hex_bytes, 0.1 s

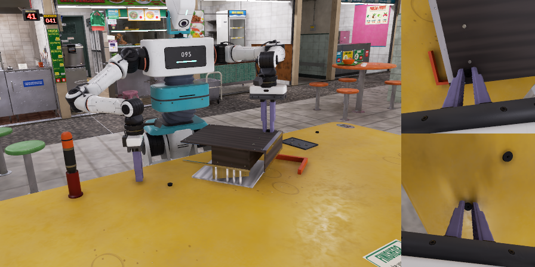R -242 484 1086, 0 100 -1, 9 -1 -100, 17. L 249 349 1193, 4 100 0, -89 3 44, 17. Base. Camera 500, -1 29 96, 100 4 0

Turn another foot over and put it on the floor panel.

800800800800800800E7F800801800812801802E76800800800
